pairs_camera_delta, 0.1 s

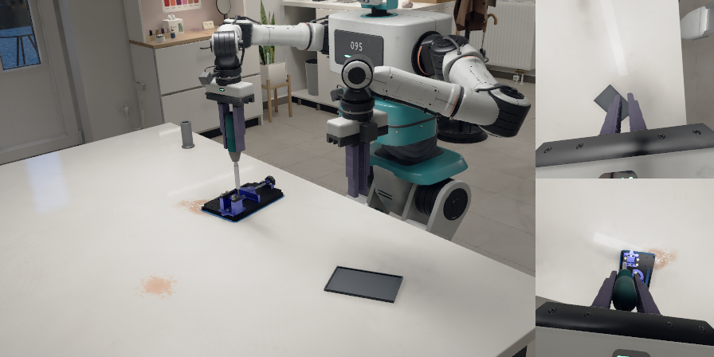R -87 -87 1518, 6 92 38, -73 -22 65, 35. L 196 24 1276, 6 92 38, 85 -25 47, 14. Base. Camera 703, -6 -92 -38

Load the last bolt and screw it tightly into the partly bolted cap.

R: position x=+0 y=+2 z=+1 grip=-10 | L: position x=+0 y=+0 z=+0 | base forward=+0 left=+0 turn_left=+0.0
